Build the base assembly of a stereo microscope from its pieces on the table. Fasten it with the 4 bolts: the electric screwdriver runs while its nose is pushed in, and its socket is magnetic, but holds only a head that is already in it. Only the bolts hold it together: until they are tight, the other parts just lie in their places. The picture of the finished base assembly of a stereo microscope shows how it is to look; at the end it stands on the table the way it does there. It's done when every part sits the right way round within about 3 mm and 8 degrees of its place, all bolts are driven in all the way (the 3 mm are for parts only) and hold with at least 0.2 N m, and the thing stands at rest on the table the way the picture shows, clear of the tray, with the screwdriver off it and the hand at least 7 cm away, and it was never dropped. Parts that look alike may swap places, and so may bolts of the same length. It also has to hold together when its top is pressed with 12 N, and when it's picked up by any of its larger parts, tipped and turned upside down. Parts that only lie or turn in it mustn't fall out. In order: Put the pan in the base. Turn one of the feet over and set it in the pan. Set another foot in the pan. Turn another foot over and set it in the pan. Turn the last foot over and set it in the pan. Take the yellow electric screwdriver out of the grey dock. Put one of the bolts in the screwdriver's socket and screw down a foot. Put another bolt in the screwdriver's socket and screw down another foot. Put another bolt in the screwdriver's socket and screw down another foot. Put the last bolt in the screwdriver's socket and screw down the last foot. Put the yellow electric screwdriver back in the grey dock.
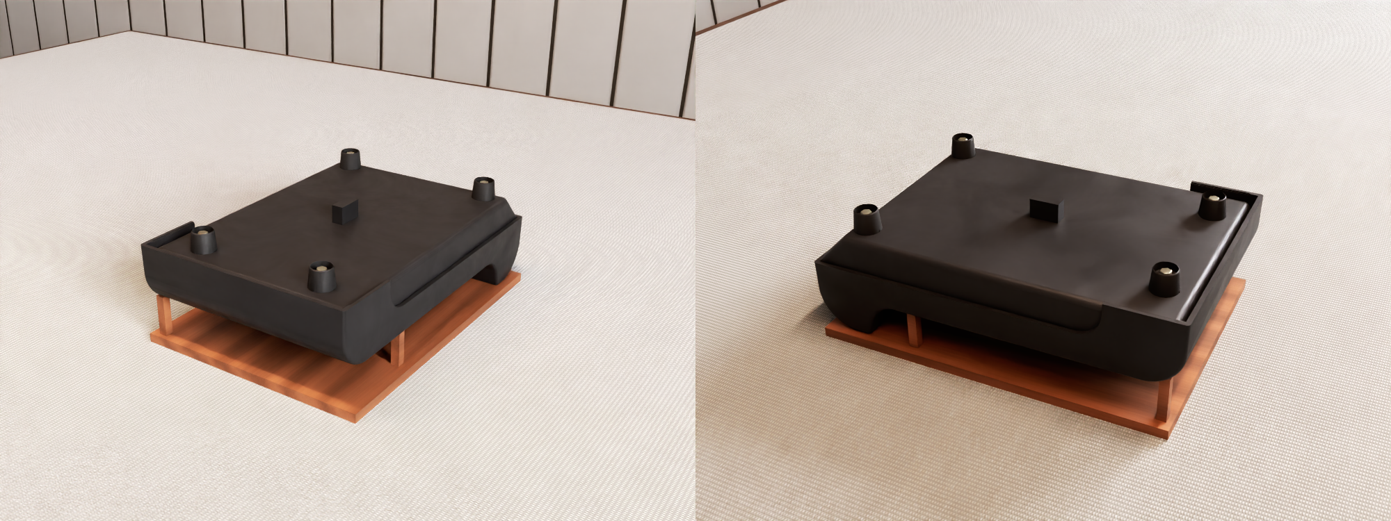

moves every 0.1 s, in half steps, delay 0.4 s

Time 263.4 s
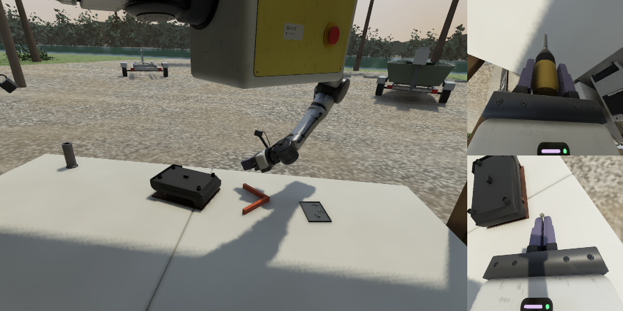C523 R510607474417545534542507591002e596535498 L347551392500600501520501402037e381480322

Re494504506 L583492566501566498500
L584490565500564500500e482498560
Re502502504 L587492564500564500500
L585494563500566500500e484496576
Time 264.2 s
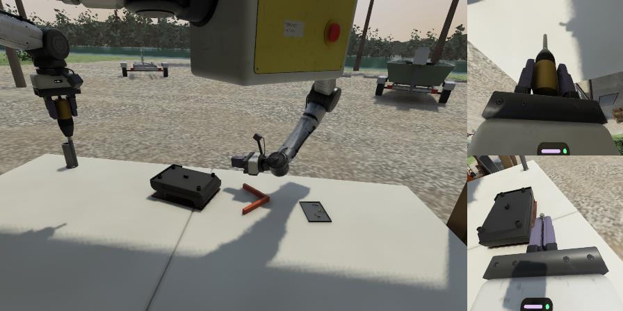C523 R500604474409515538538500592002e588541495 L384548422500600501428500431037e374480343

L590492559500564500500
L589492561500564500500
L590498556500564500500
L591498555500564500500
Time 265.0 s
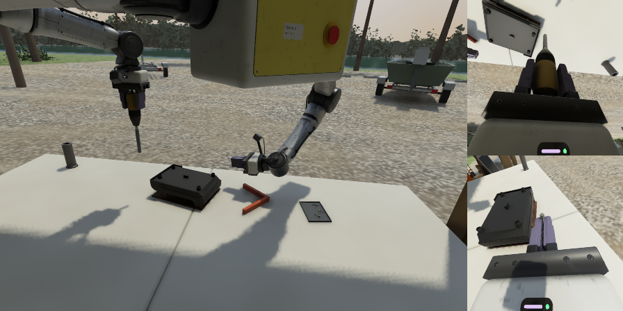C523 R500604474409515538538500592002e589542495 L423547448500600500403500524037e375480386

L599496550500564500500
L598496547500564500500
L596498543500566500500
L598502540500566500500
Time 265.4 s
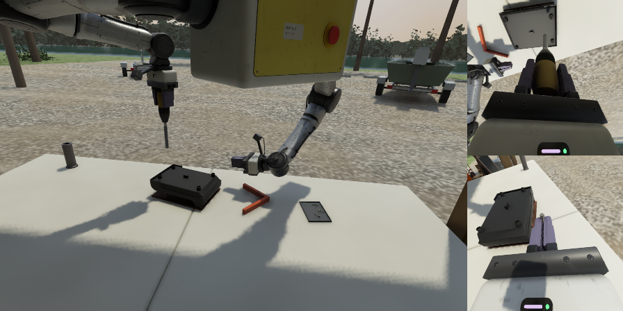C523 R500604474409515538538500592002e589542495 L444547460500600500427500568037e383481408

L600502537500564500500e580500571
L604502527501564498500
L603502517503564499500
L592508502502560501500
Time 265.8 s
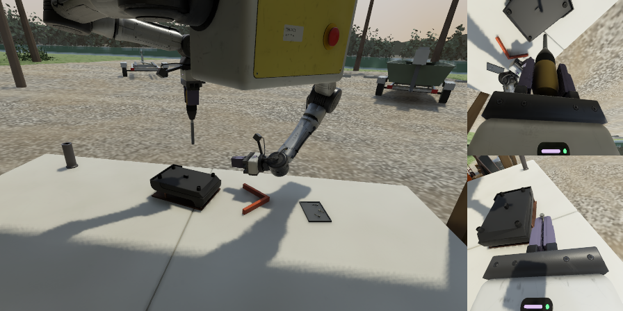C523 R501604474409515538538500592002e589542495 L465547471500600500469500595037e398482428

L576510490500550500500
L552514486500534500500
L528516490500520500500
L512514493500510500500
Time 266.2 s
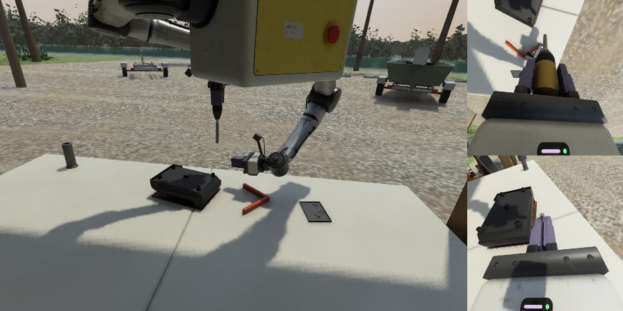C523 R500604474409515538538500592002e588542495 L488548477500600500518500598037e416483443

L502508497
hold
hold
hold
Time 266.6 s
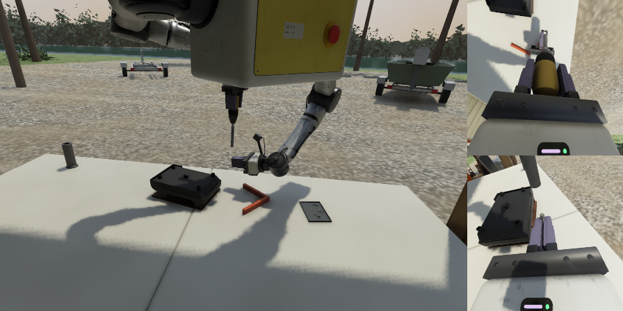C523 R501604474409515538538500592002e588542495 L500551475500600500545500589037e426485448

hold
hold
hold
hold
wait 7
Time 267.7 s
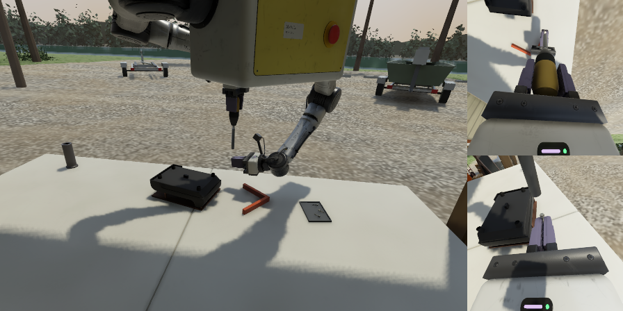C523 R500604474409515538538500592002e589542495 L501552474500600500546500589037e426486448

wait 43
L500508500
L500520500
L500526500e504510501
L500526500
L503520499
L503510499
L501502503
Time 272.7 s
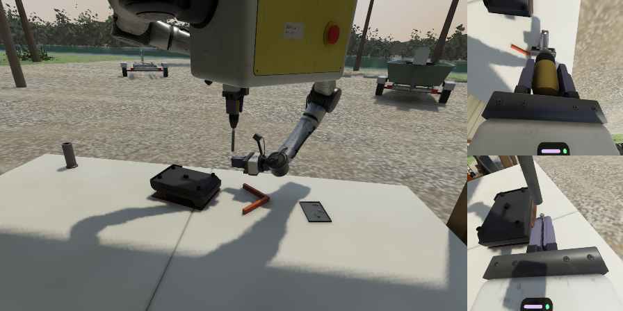C523 R500604474409515538538500592002e589542495 L501555474500600500546500589037e426487448

L495500504
L494498501
R500498500 L495498497
L501498496
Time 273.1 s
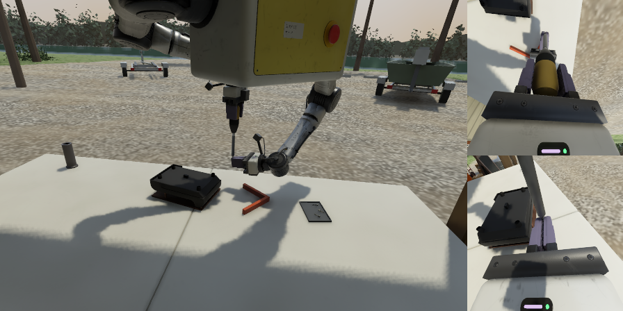C523 R501604474409515538538500592002e588541495 L501559474500600500546500589037e427490448

L502500497
L506500499
L503500502
L502500504
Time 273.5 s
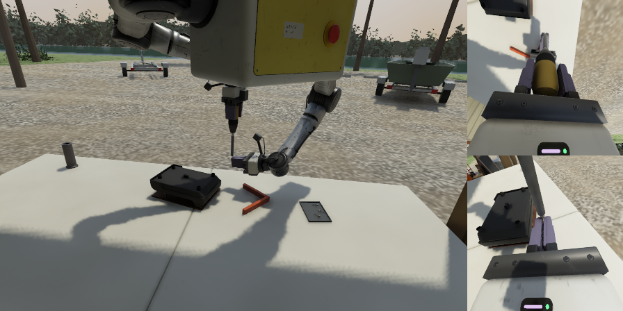C523 R501604474409515538538500592002e588541495 L500559474500600500546500589037e427490448

L497500505
L496500502
L497498498
L499498497
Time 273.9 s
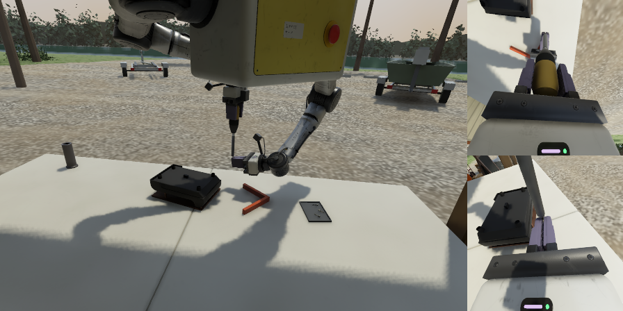C523 R501604474409515538538500592002e589541495 L501559474500600500546500589037e427490448

L502498497
L503498499
L503498502
L501498503
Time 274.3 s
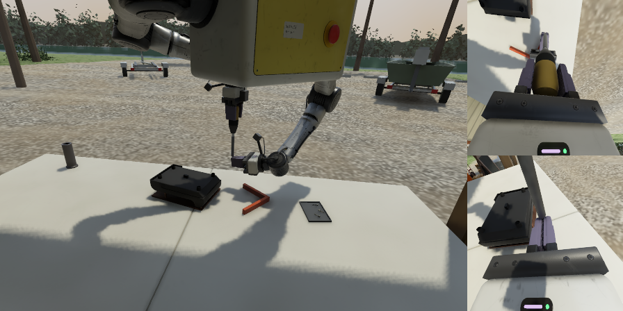C523 R500604474409515538538500592002e589541495 L500560474500600500546500589037e427490448

L499498504
hold
hold
hold
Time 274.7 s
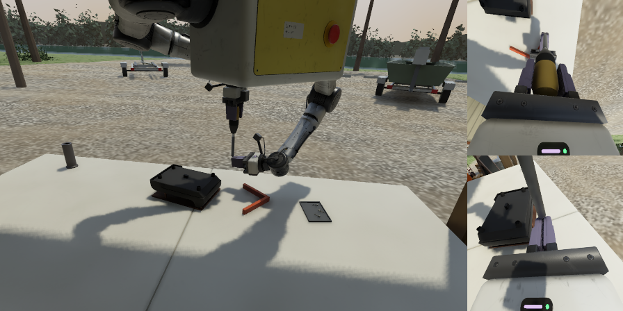C523 R501604474409515538538500592002e589541495 L501560474500600500546500589037e427490448

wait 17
L499498502503498499500
L500498500503478499500
L500498500502450501500
L500498500502428501500e498510499
L500498500501414498500
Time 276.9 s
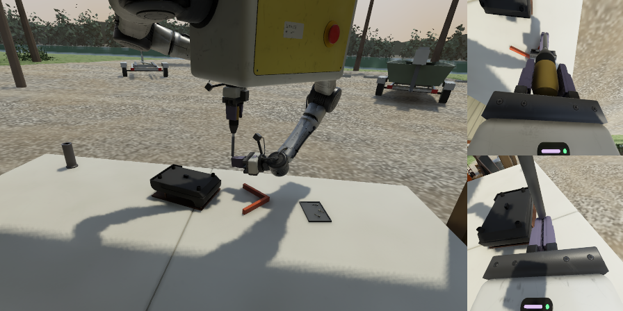C523 R501604474409515538538500592002e589541495 L501560474500600499546501589037e427490448

L499498502501408498500
L499496502500408500500
L501498503500414500500e501514496
L499498502500424500500
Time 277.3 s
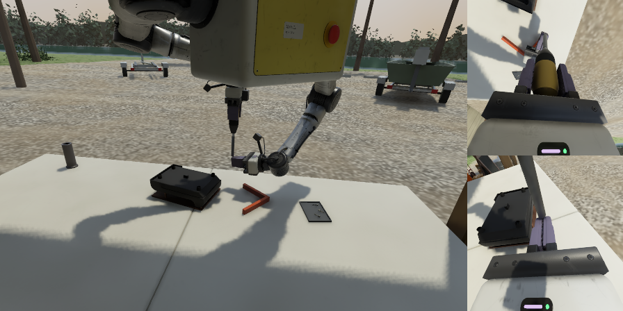C523 R501604474409515538538500592001e589542495 L501560474500600500514500599037e427492448

L500498500500450500500
L500500500500480500500
hold
hold
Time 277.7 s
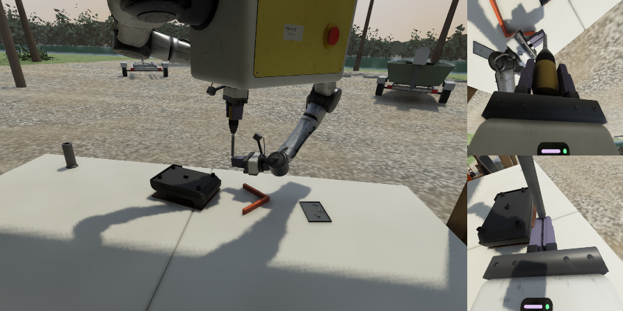C523 R501604474409515538538500592001e589542495 L501560474500600500448500586037e426496446

L500498500500500500500
hold
hold
hold
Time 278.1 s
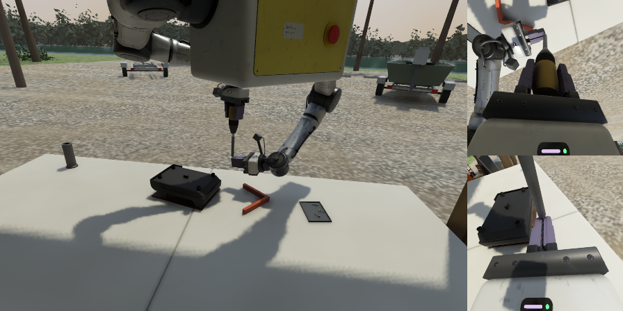C523 R501604474409515538538500592002e589542495 L500560474500600499430500572037e426498446

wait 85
R500502500500500500515
R500502500500500500510
hold
hold
hold
R506502499 L500496500
R510504495 L497492501500498500500
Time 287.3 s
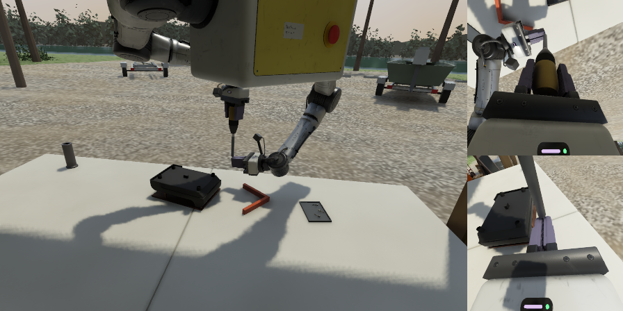C523 R501604474409515538538500592005e589542495 L500560474500600500430500572037e426498446

R507506490491498499500 L489486498500496500500
R490506489481498497500 L474482492500492500500
R458502492467498495500 L448480485500484500500
R428496493454498494504 L423482479500478500500
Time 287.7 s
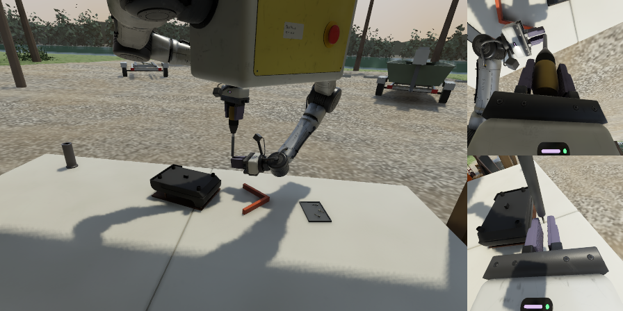C523 R501604474409515538538500592012e589542495 L500560474500600499430500572037e426498446

R406492494444500490500 L404490475500472500500e417484451
R398492495441502488500e439500527 L396496473500470500500
R396492499439504487500 L394500469500470500500
R394490502439506484500 L395502470500470500500
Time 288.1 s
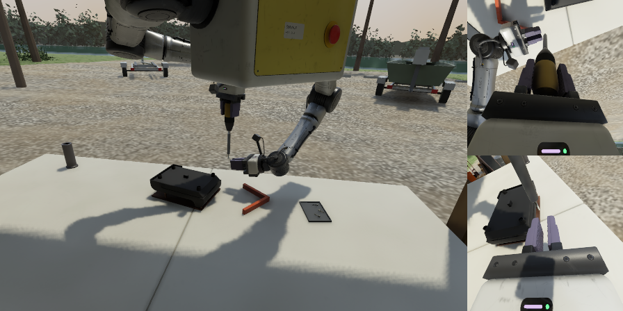C523 R498606472409522534537513592012e588542495 L495557472500600500425500566037e420496443

R395494503440510482500 L395504470499470502500
R396494502443512482494e396478528 L394504472499470502500
R399494501443514477500 L394510472500470500500
R400496504445516474500 L399516472500470500500
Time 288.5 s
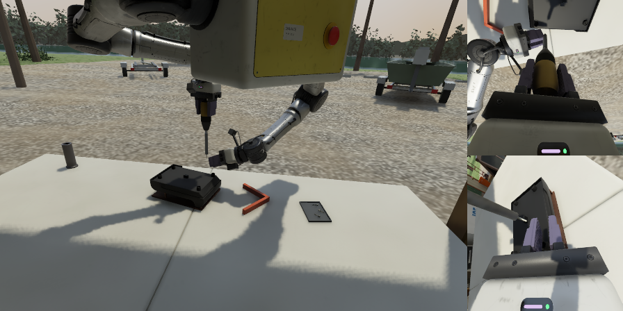C523 R477604471412542521541548578016e575542500 L472555466500600500413500549037e401493430

R403504501448518473500 L414524475500474500500
R415512499454518475500 L432528480500478500500e476504446
R435522501465514480500 L458532487500486500500
R458530502478510486500 L479530496499494502500
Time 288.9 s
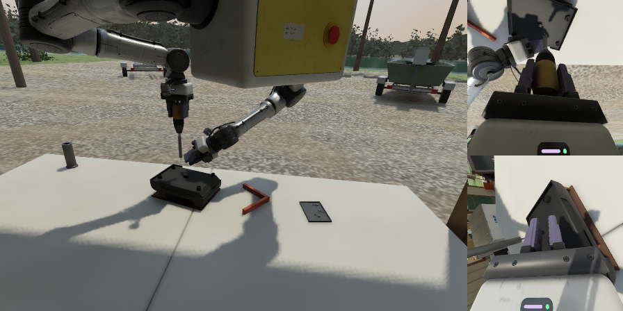C523 R453602471420560506555569546016e553538505 L449557460500600500404500527037e387492411

R482532502488506492500 L493522500
R496530502 L500512500500498500500
R503526499
R503518499 L500500500
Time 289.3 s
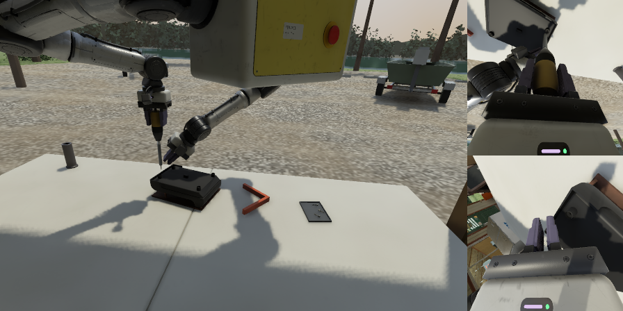C523 R434605471432573492571569515009e530530506 L434564455500600500401500511037e381494399

R503512499
R503512499
R503512499
hold
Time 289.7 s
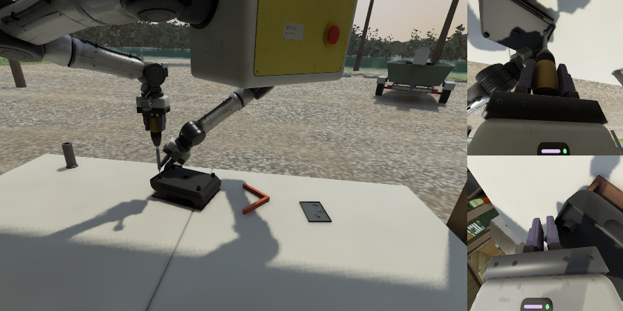C523 R432611472434574490574567509009e525532503 L433567455500600500400500509037e381496398

hold
hold
hold
hold
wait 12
